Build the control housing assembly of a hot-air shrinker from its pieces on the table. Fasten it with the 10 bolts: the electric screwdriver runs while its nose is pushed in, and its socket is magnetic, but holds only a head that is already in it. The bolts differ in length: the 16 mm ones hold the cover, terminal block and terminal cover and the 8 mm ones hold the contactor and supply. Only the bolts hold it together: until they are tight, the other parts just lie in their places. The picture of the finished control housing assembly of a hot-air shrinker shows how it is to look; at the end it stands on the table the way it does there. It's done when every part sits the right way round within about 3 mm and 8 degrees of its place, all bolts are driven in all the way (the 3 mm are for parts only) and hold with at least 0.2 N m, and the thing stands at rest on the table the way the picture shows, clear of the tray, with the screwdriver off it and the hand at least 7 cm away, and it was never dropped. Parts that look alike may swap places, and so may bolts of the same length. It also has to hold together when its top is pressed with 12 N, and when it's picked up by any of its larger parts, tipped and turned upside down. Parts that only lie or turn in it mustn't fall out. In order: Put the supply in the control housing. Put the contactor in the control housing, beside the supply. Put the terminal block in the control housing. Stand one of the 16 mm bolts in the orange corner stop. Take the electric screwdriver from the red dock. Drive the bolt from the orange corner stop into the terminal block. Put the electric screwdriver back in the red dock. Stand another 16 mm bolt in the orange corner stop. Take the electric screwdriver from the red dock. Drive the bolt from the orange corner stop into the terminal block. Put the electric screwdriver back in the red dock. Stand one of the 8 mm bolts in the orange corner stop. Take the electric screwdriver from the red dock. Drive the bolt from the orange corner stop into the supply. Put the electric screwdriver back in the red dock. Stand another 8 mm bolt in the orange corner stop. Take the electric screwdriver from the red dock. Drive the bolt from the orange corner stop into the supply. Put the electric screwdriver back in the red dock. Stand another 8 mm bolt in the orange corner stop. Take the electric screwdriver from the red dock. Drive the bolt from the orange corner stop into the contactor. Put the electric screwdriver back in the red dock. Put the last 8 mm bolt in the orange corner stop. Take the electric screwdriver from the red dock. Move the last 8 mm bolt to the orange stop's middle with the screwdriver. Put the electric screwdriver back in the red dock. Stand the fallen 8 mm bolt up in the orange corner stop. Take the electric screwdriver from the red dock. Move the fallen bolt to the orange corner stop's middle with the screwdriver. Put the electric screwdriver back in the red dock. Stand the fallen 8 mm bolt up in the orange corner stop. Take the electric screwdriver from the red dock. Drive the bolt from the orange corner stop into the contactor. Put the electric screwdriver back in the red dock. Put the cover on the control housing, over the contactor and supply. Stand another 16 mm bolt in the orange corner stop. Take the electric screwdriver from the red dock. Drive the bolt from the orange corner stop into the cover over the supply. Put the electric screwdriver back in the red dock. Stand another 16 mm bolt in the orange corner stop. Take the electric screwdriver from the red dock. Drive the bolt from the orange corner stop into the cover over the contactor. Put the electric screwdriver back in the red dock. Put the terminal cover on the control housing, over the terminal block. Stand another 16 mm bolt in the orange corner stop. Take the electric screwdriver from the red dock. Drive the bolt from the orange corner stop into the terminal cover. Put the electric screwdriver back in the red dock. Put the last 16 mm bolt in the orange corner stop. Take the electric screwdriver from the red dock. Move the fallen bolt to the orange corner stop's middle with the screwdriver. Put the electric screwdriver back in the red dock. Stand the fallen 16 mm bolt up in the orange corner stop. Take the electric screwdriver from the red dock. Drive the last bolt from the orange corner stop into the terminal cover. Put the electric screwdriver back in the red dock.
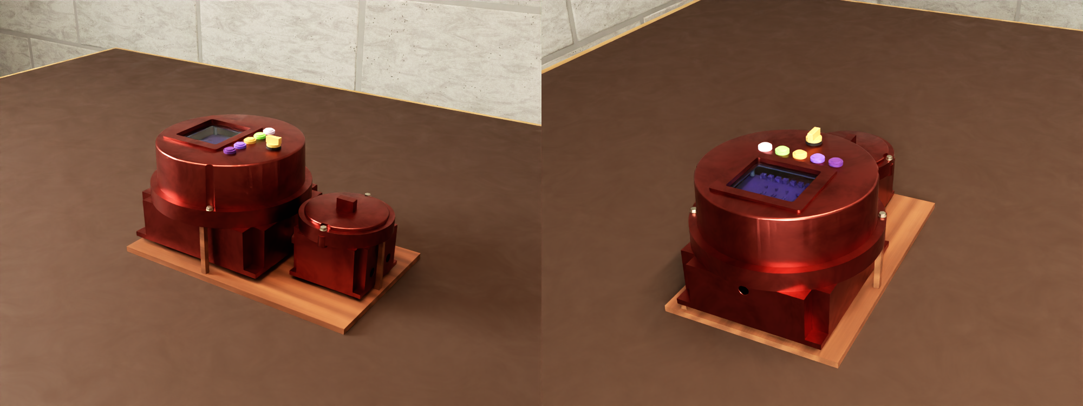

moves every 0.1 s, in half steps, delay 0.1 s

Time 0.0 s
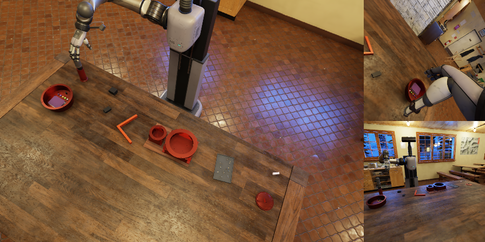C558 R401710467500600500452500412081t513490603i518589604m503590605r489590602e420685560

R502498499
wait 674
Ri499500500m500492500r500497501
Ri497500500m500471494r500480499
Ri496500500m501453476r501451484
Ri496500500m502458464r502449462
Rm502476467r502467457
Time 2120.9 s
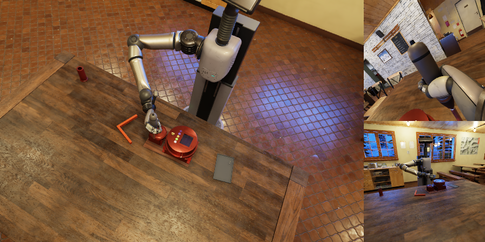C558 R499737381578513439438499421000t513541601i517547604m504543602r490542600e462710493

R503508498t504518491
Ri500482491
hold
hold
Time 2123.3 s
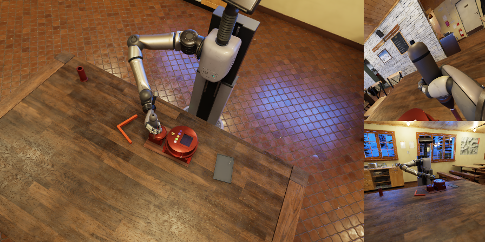C558 R499738381578513439438499421000t513541601i517546604m504543602r490542600e462711493

hold
hold
R502508499
hold
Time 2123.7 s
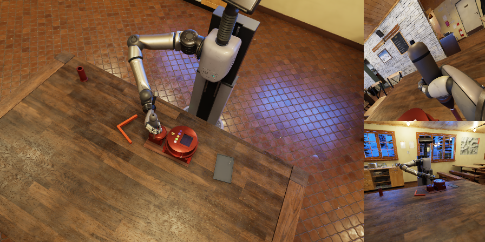C558 R499738381578514439438499421000t513541601i517546604m504543602r490542600e462711493

hold
hold
hold
Rt503517491
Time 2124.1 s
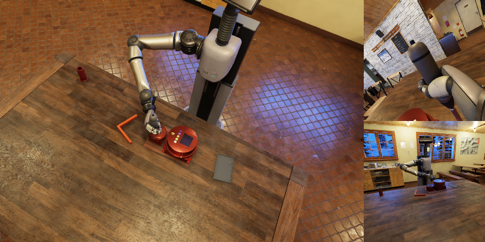C558 R499738381578513439438499421000t513541601i517546604m504543602r490542600e462711493

R503508501
hold
Ri500482491
R502506499
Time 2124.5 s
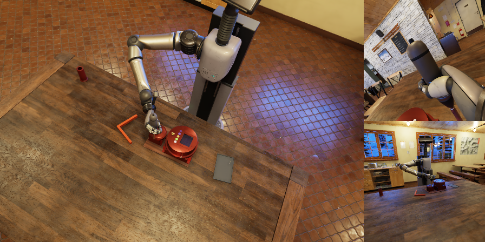C558 R499738381578514439438499421000t513541601i517546604m504543602r490542600e462711493

hold
R500508500
hold
hold
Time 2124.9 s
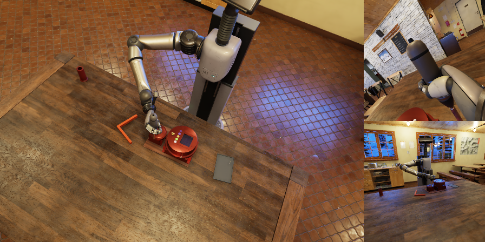C558 R499739381578513439438499421000t513541601i516546604m504543602r490542600e462711493

hold
R502508499
R502508499r500499500
hold
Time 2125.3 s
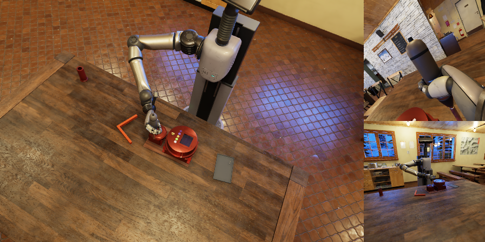C558 R499739381578513439438499421000t513541601i516546604m504543602r490542600e462711493

hold
Rt504516492
Ri500481491r500499500
hold
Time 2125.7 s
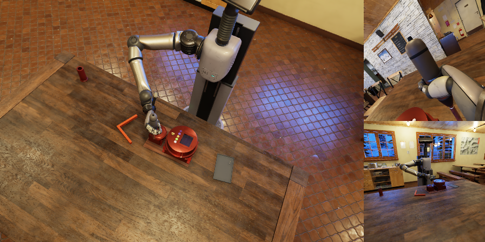C558 R499739381578513439438499421000t513541601i516546604m504543602r490541600e462711493

hold
Ri499482491r500499499
R503506501e505346405
hold
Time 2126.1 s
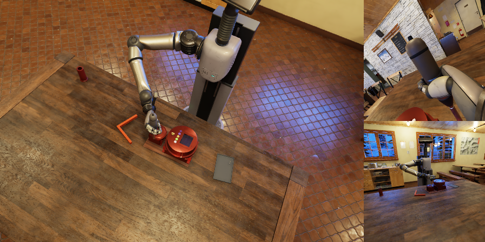C558 R499739381578513439438499421000t513541601i518546604m504543602r490540600e462711493

Rm500498499
hold
hold
hold
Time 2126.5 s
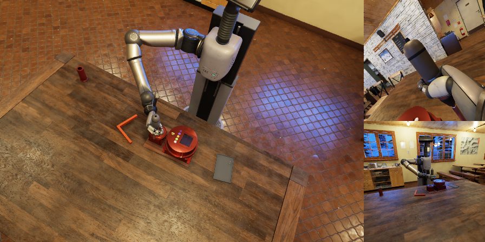C558 R500739380578513439439499421000t513541601i518546604m503542602r490541600e462692481

hold
hold
hold
hold
